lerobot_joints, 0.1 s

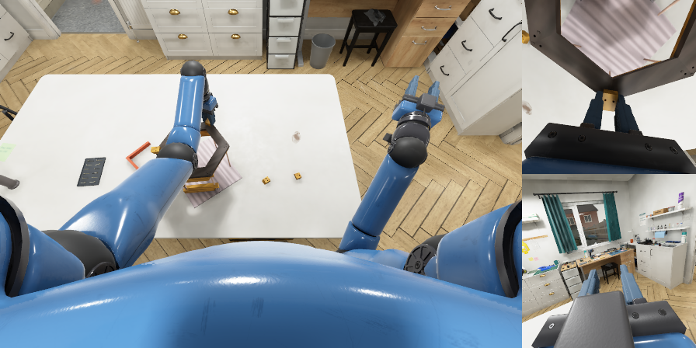R joints 25 0 130 0 -36 0, 557 -439 493, 90 -42 8, -42 -91 0, 40. L joints 0 44 54 0 -98 -25, 678 217 210, -1 0 -100, 41 91 0, 24. Torso joints 756. Base. Head 0 64. Camera 92 0 901, 44 0 -90, 0 -100 0
{"right_j1.pos": 25.1, "right_j2.pos": 0.2, "right_j3.pos": 130.1, "right_j4.pos": 0.3, "right_j5.pos": -35.6, "right_j6.pos": -0.4, "right_grip.pos": 43, "left_j1.pos": 0.2, "left_j2.pos": 43.9, "left_j3.pos": 54.3, "left_j4.pos": 0.1, "left_j5.pos": -98.2, "left_j6.pos": -24.6, "left_grip.pos": 25, "t1.pos": 756.0, "forward.pos": 0.0, "left.pos": 0.0, "turn_left.pos": 0.0, "pan.pos": 0.1, "tilt.pos": 64.1}

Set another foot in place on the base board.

{"right_j1.pos": 25.1, "right_j2.pos": 0.3, "right_j3.pos": 130.0, "right_j4.pos": 0.2, "right_j5.pos": -35.6, "right_j6.pos": -0.3, "right_grip.pos": 43, "left_j1.pos": 0.2, "left_j2.pos": 43.9, "left_j3.pos": 53.9, "left_j4.pos": 0.1, "left_j5.pos": -97.8, "left_j6.pos": -24.6, "left_grip.pos": 0, "t1.pos": 756.0, "forward.pos": 0.0, "left.pos": -0.1, "turn_left.pos": 0.0, "pan.pos": 0.2, "tilt.pos": 64.1}
